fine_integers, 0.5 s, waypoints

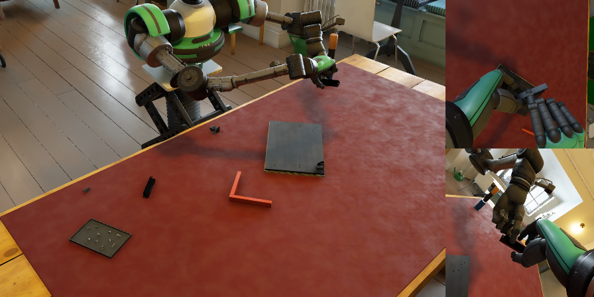R 571 171 1006, 10 53 -84, -24 83 50, 18, tips 16 24 124, 15 70 125, 6 44 74, -10 41 66, -21 39 59. L 548 178 997, 56 -71 -43, -8 -56 83, 1, tips 15 -36 125, 16 -60 125, 7 -45 65, -10 -42 57, -21 -41 52. Base. Camera 1410 -1023 1720, -62 54 -58, 66 75 0
57099,17074,100555,-3097,28502,8092,1787,1557,2379,12421,1472,6954,12518,609,4377,7391,-959,4073,6575,-2148,3869,5937,54805,17795,99686,20628,2600,6770,95,1533,-3630,12474,1560,-5983,12518,685,-4468,6459,-1006,-4189,5741,-2145,-4113,5246,0,0,0

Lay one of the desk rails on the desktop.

57151,17089,100520,-3078,28494,8091,995,1462,2944,12422,1472,6276,12523,606,4381,7404,-960,4075,6582,-2141,3867,5941,54801,17791,99690,20627,2599,6771,37,1582,-4363,12169,1684,-5236,12350,682,-4465,6444,-1015,-4207,5712,-2110,-4115,5246,5,-7,1
